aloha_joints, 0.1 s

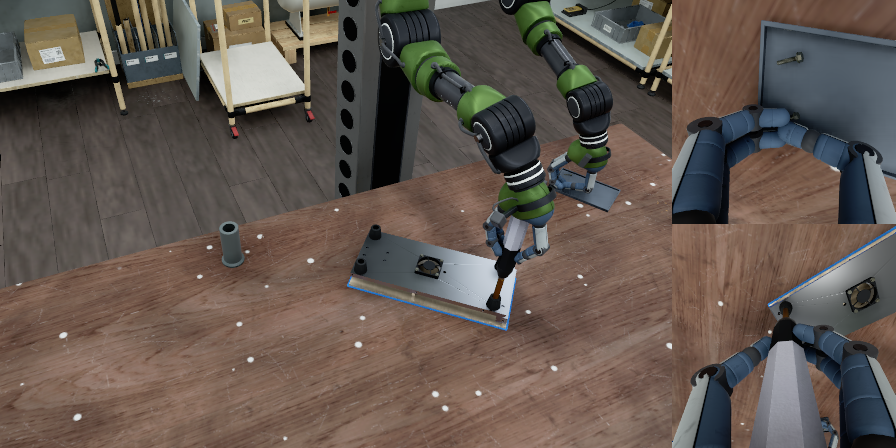R joints 16 24 74 18 -62 151, 664 -358 949, 1 -1 -100, -99 -17 0, 19, tips 0 -17 145, 12 17 146, -12 20 145. L joints -18 8 68 -15 -56 -133, 480 83 762, -24 -16 -96, 89 35 -28, 0, tips 0 4 127, 12 -4 129, -12 -4 130. Torso joints 743. Base. Camera 1071 -1044 1683, -59 44 -68, 59 81 2
[-0.311, 0.137, 1.180, -0.260, -0.980, -2.325, 0.00, 0.000, 0.004, 0.127, 0.012, -0.004, 0.129, -0.012, -0.004, 0.130, 0.281, 0.423, 1.298, 0.319, -1.089, 2.631, 0.15, 0.000, -0.017, 0.145, 0.012, 0.017, 0.146, -0.012, 0.020, 0.145, 0.743, 0.000, 0.000, 0.000]

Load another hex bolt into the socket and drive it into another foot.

[-0.311, 0.129, 1.214, -0.254, -1.005, -2.334, 0.00, 0.000, 0.003, 0.127, 0.012, -0.002, 0.130, -0.012, -0.002, 0.130, 0.282, 0.422, 1.284, 0.323, -1.076, 2.626, 0.03, 0.000, 0.010, 0.131, 0.012, -0.006, 0.135, -0.012, -0.004, 0.135, 0.742, 0.000, 0.000, 0.000]
